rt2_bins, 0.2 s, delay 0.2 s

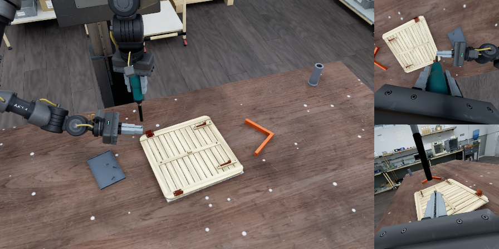R 429 0 153, 26 95 -17, 97 -26 0, 2. L 431 13 344, 0 0 -100, -50 -87 0, 34. Base. Camera 1189 -86 1007, -63 22 -74, 32 95 1

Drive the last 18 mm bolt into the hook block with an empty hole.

0 128 128 128 128 128 128 249 128 128 127 128 128 128 254 128 128 128
